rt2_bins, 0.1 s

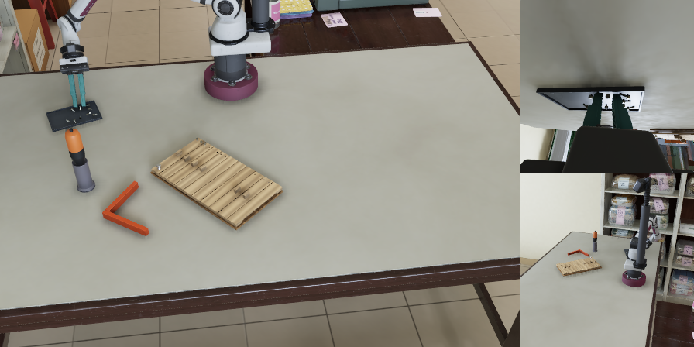R 61 -468 18, 70 5 -71, -7 100 0, 13. Camera 1654 -99 1130, -73 8 -67, 12 99 -1

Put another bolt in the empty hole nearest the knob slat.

0 128 128 128 128 128 128 214
